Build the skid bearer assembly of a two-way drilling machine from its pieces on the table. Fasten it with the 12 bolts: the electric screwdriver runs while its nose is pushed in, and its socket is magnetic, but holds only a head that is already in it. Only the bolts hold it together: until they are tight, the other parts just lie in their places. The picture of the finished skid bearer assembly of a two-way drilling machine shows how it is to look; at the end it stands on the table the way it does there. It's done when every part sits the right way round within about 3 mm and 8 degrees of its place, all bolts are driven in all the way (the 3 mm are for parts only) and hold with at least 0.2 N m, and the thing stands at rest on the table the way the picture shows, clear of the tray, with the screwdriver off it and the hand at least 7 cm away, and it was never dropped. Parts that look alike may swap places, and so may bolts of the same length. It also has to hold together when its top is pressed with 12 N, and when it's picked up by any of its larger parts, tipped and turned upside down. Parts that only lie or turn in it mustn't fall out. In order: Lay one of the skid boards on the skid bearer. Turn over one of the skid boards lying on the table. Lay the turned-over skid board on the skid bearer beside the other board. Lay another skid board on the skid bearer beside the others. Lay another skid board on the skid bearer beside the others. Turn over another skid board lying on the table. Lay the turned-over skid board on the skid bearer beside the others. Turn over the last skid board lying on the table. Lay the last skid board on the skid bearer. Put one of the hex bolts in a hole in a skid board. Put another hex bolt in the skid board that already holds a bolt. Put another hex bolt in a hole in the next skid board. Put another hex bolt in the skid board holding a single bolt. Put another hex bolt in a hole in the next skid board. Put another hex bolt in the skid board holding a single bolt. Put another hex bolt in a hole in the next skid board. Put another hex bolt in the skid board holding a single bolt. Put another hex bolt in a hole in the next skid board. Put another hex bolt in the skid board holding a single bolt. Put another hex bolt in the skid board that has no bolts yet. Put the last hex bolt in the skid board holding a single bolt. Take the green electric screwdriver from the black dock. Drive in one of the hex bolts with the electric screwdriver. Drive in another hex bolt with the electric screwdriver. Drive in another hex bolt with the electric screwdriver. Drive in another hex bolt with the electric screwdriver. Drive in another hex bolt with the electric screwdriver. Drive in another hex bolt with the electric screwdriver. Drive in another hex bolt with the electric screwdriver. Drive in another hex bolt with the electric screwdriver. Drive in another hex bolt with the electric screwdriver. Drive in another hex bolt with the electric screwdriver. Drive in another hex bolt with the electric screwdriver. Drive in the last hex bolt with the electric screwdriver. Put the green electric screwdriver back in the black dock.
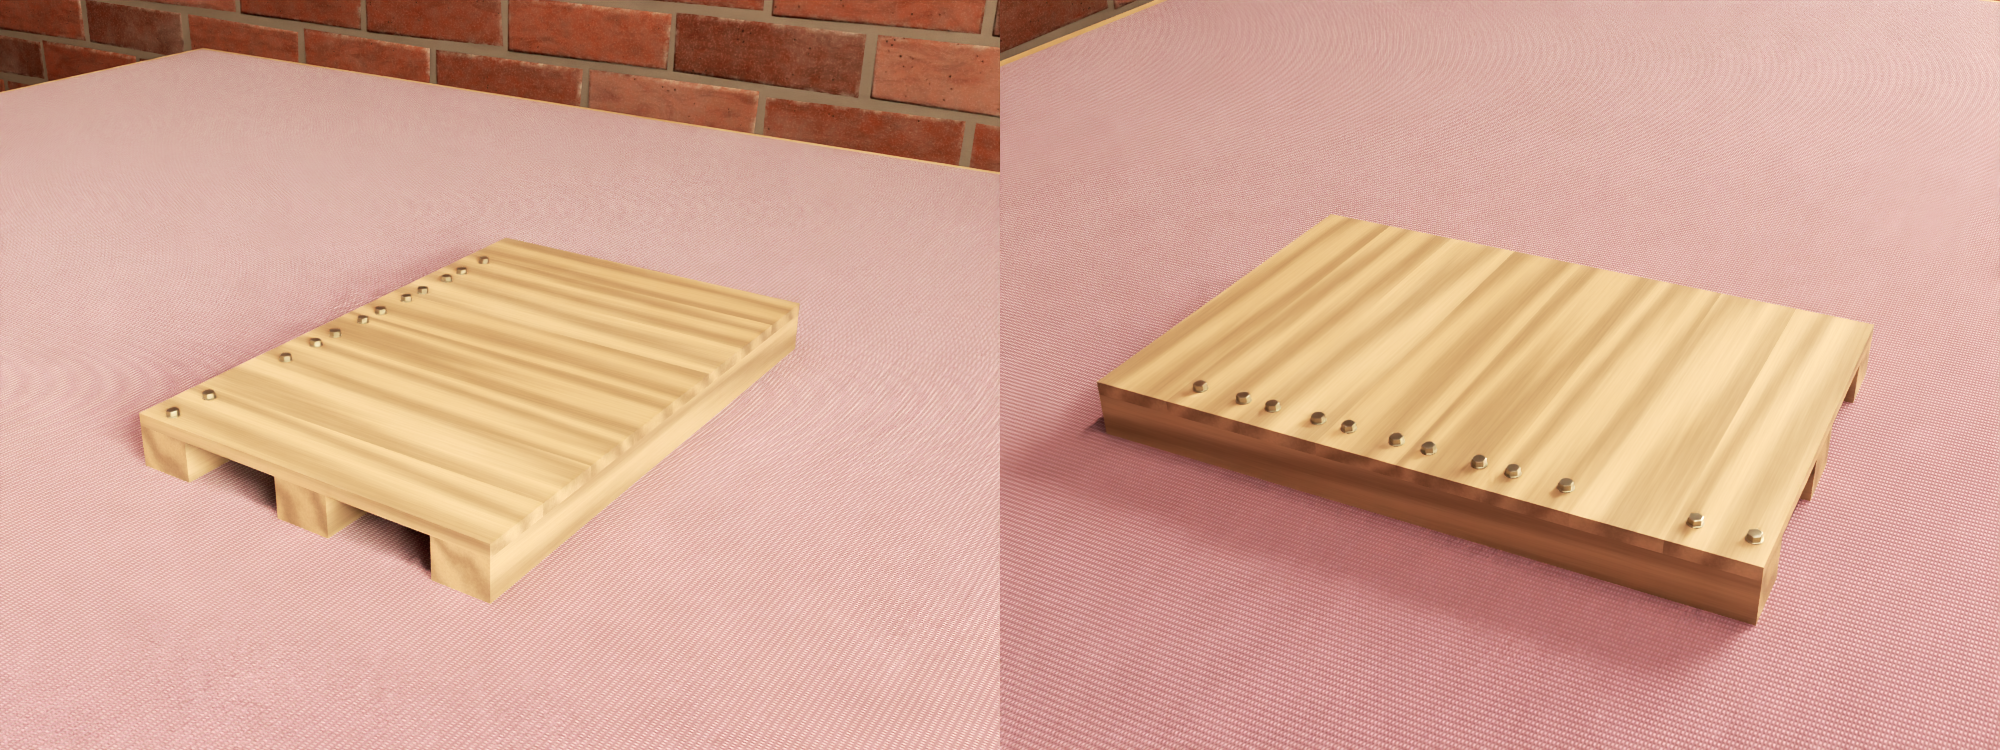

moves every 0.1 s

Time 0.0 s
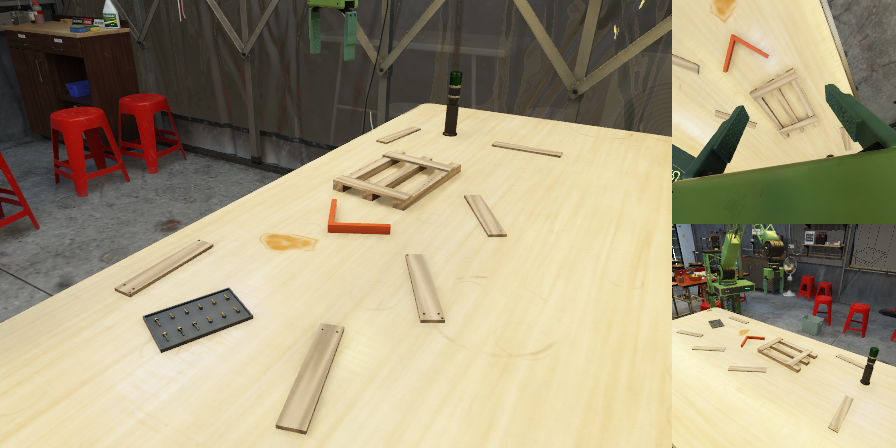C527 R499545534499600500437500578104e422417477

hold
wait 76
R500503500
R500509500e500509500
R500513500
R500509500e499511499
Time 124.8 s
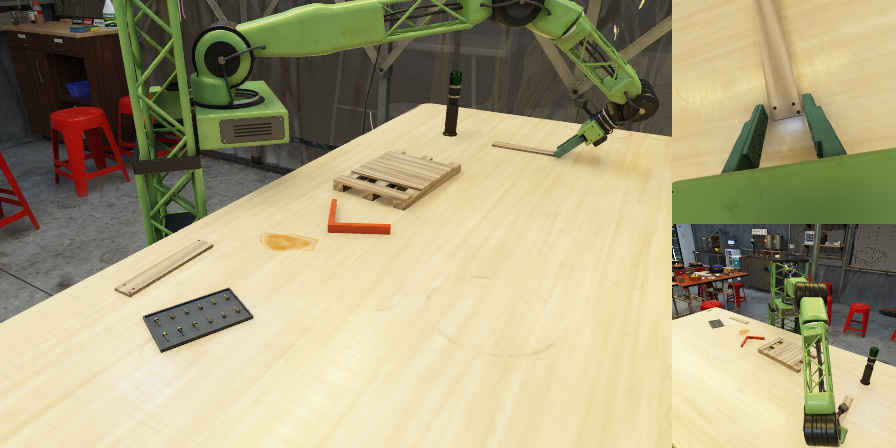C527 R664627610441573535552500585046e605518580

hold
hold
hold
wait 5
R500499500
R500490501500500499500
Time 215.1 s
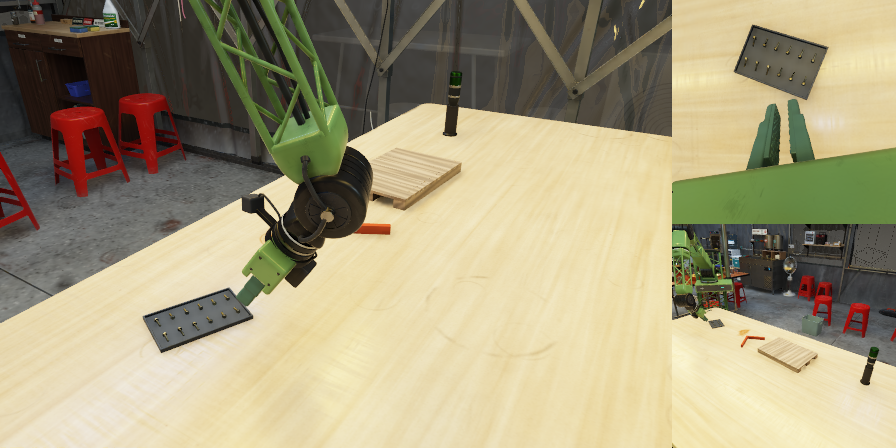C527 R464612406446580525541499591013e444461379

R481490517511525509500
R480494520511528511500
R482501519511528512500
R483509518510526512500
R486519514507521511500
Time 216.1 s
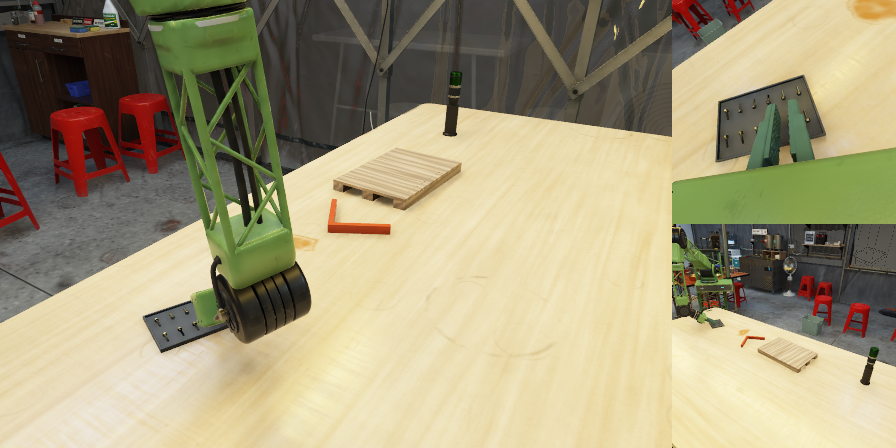C527 R452622419459556572587500549013e454475370

hold
hold
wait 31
R500500501
R498501503
R497501504
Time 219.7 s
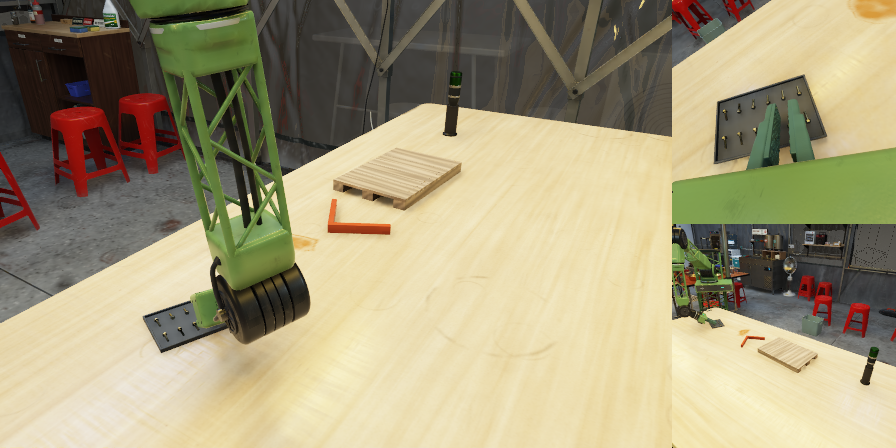C527 R452623420459556572587500550013e454475370

R497501505
R497501505
R497501505
R497501504
R497501504
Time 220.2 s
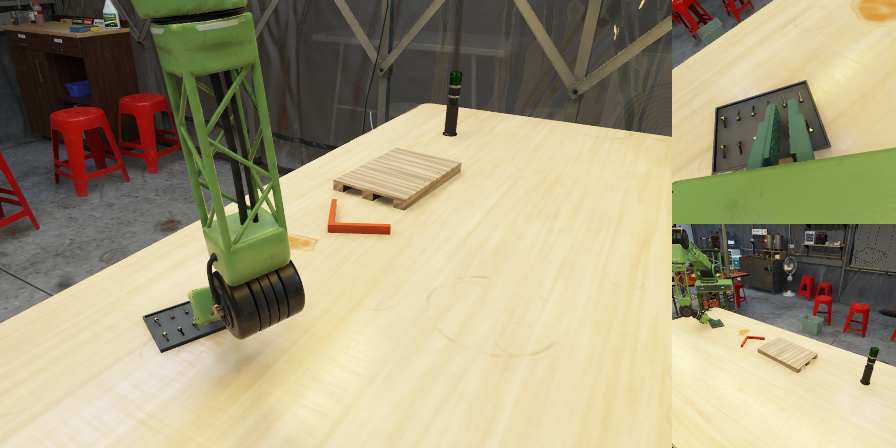C527 R450623422459556572587500550013e453475373

R497501505
R497501505
R497501505
R497500505
R497500505
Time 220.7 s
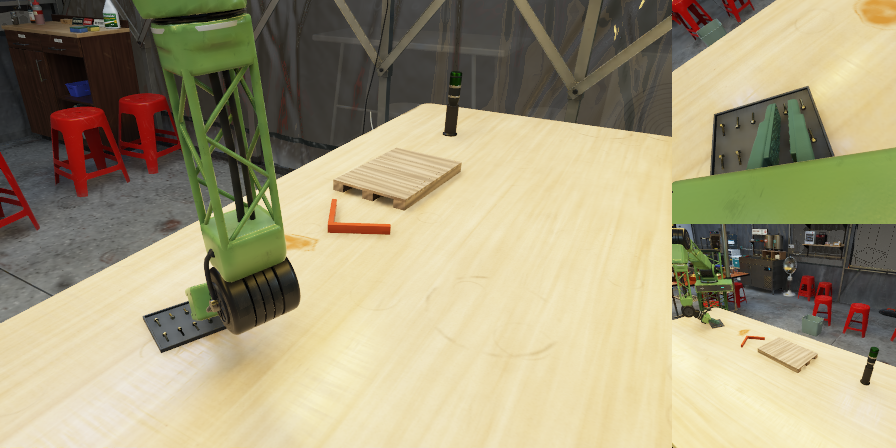C527 R449624425459556572587500550013e453475375

R497501505
R498502504
R499503502
R500504501
R500505500
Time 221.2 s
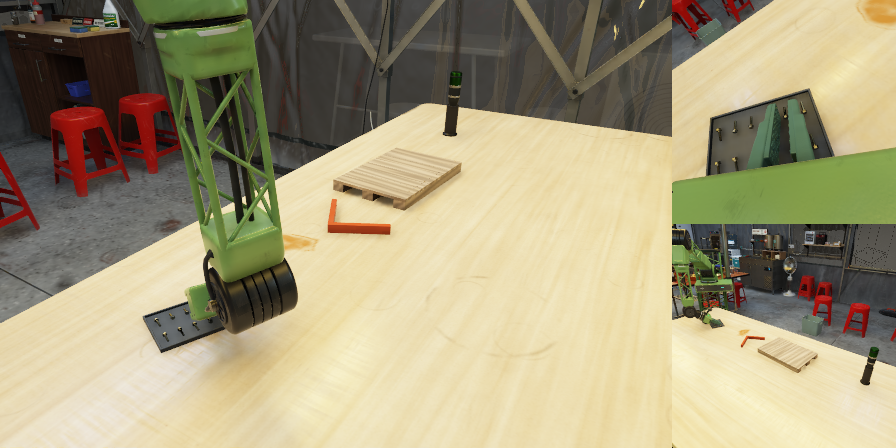C527 R448625427459556572587500550013e453476377

R500504500
R500503499
R500503500
R500500500
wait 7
R499501500500500500488
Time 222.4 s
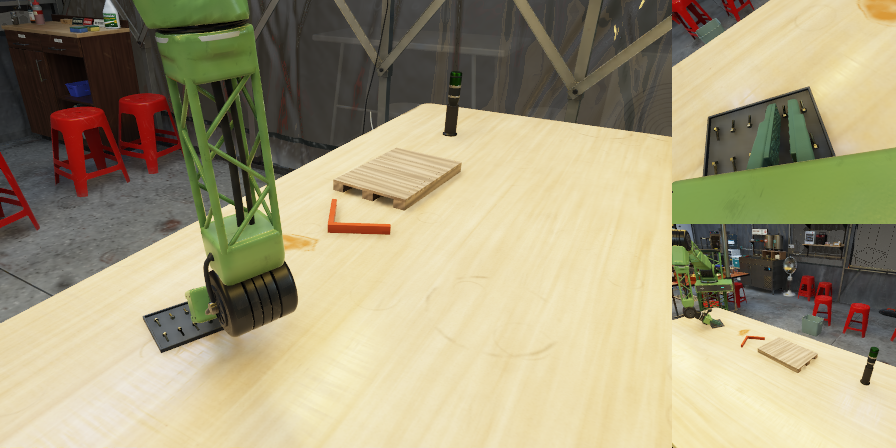C527 R448626426459556572587500550013e454477377

hold
hold
hold
hold
hold
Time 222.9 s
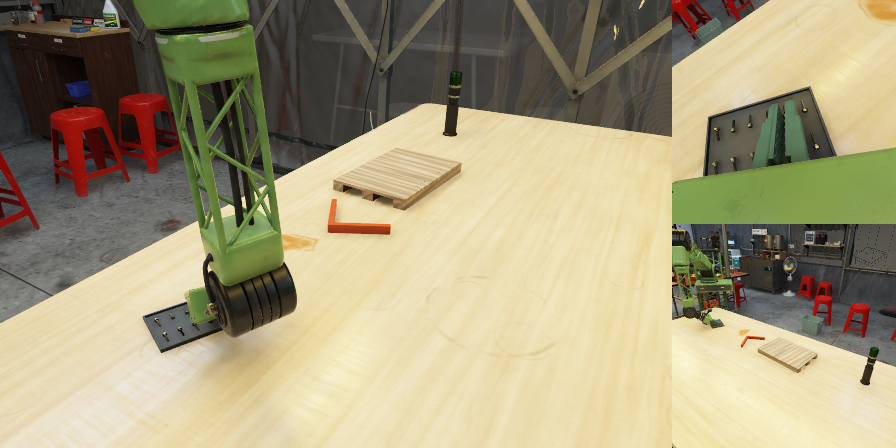C527 R448626426459556572587500550006e454478377

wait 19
R501495500
R502483501500499500500
R508474505499495495500
R520474512497488487500
R531479518496483480500
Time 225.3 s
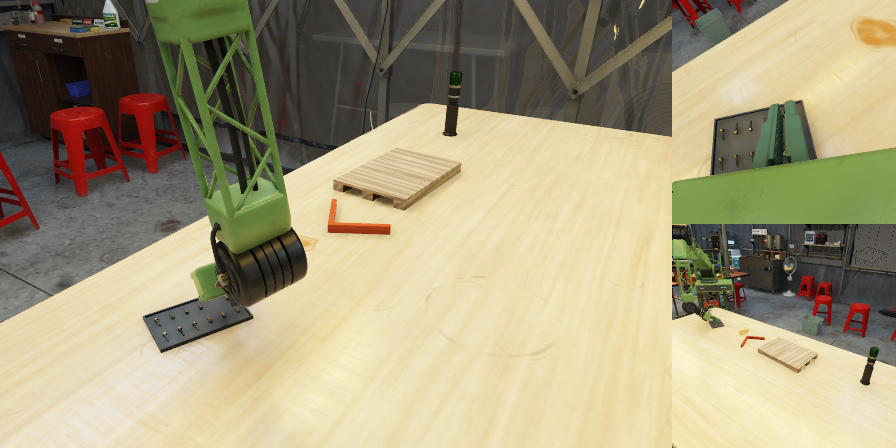C527 R452617429458561568582494557006e448468379

R536482521495481478500
R538485521495481477500
R540491522495480477500
R543496523494480478500
R545501525493480478500
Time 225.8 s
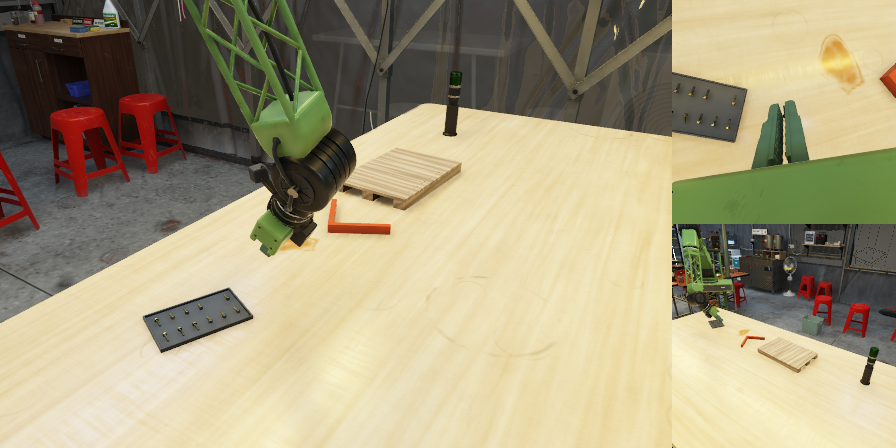C527 R473611439466582546549473583006e440459393

R545503526494481477500
R545504525494481478500
R546503524494482478500
R547503525494482478500
R547501525495482478500
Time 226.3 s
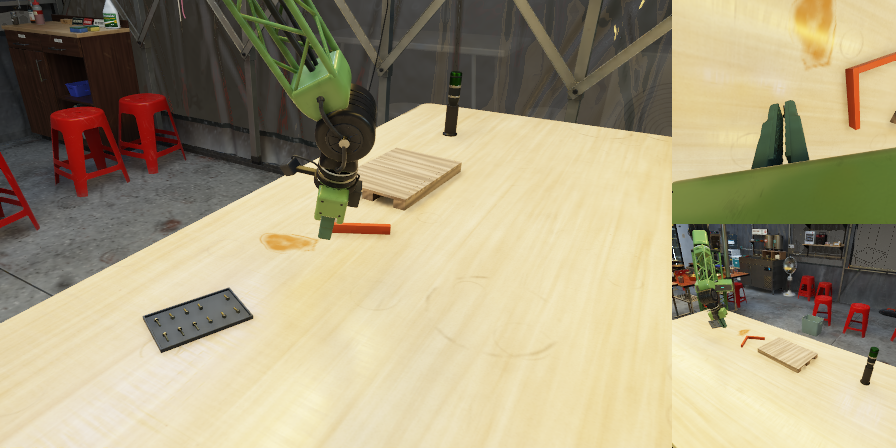C527 R498613452488595528505473596006e437463407

R547502526495482479500
R546502527495483479500
R546504528495484480500
R544504526495484481500
R541506524496485482500
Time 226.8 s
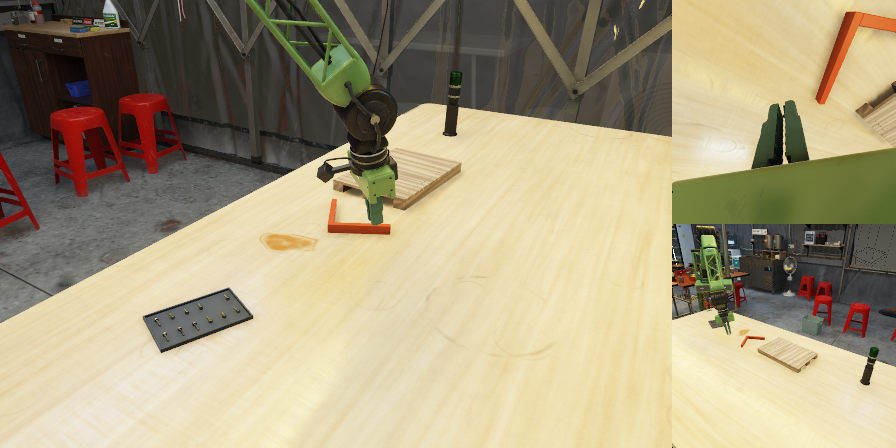C527 R523613466516597519466487593006e438472417

R536505522497487484500
R530504517497490486500
R521504512498493490500
R510503506
R502502501500499499500
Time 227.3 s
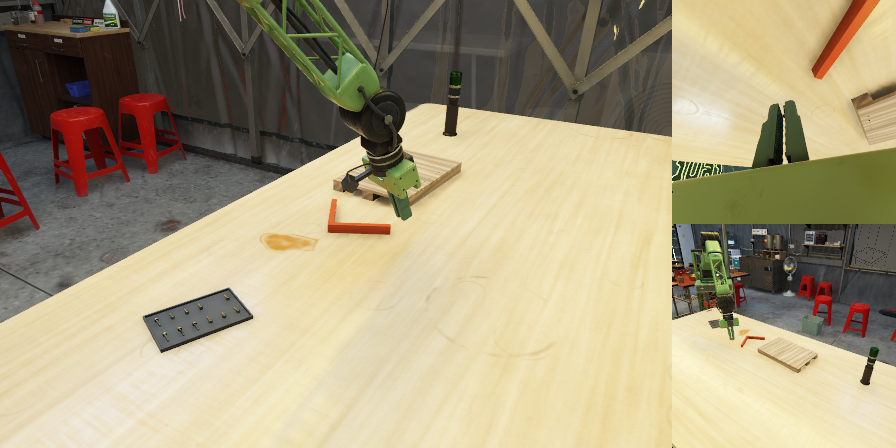C527 R537615474532593519450500587006e439479422

hold
hold
B500501500
B504504500
B511509501
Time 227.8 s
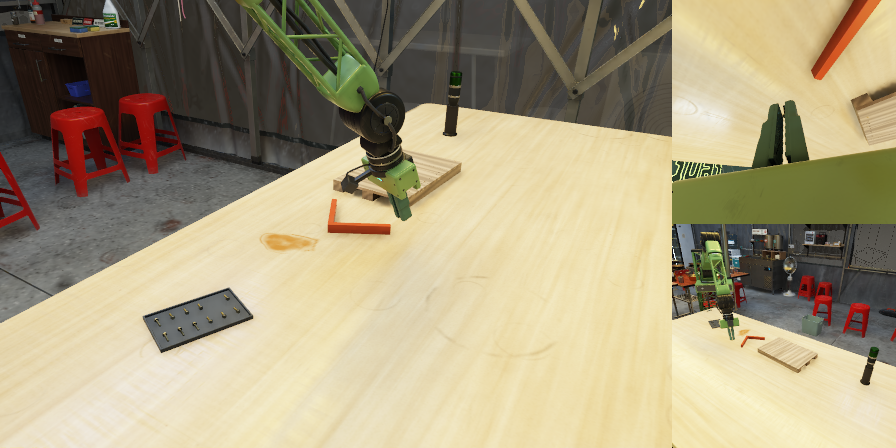C527 R537615475532593519450500586006e439479423

B519515502
R500501501 B526521503
B533526503
B539531503
B543535504
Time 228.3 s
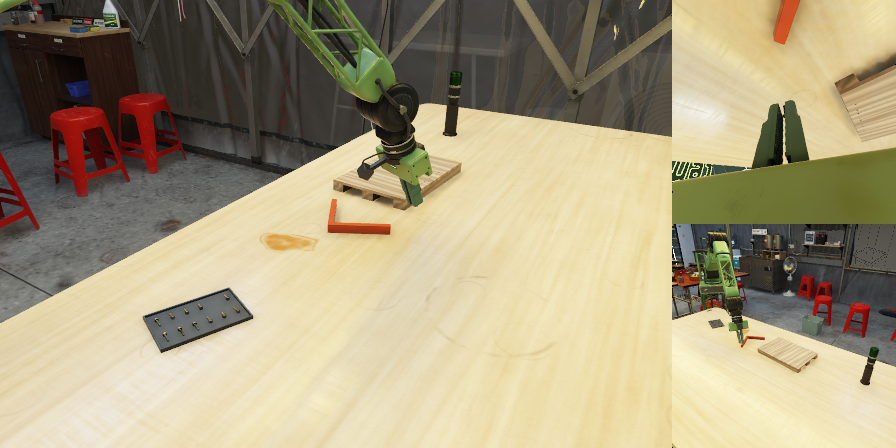C527 R546615493532593519449499586006e449479441

B548538505
B551540505
B553542505
B555543505
B555543505
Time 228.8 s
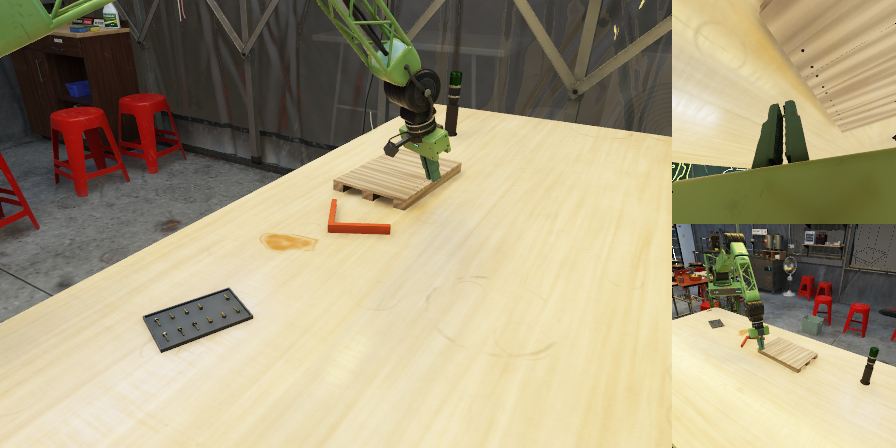C527 R562615528531593520447500585006e466479473

B554542505
B552539505
B549537505
B545534504
B540529504
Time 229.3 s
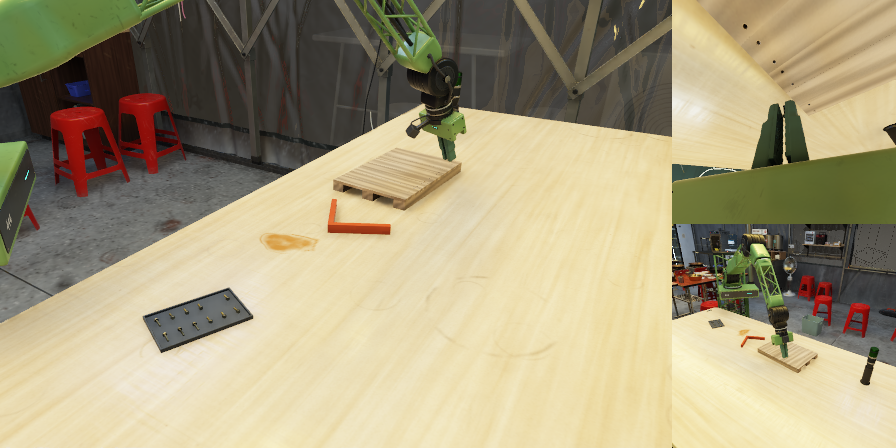C527 R577615562531593520446500584006e482480505

B534525503
B527520503
B520515502
B513509501
hold
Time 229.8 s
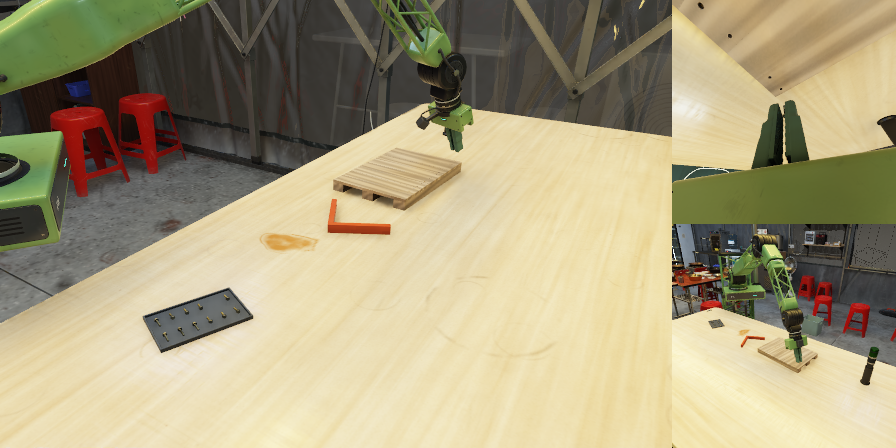C527 R585615578531593521445500584006e491480521

hold
hold
hold
hold
hold
hold
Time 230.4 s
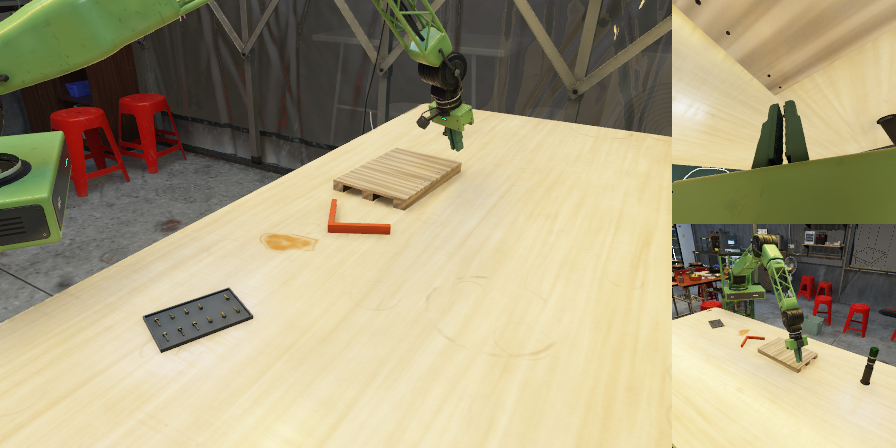C527 R585615578531593521445500584006e491479521

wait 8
R500501500
R499502499
R498504498
R498505498
R498505498
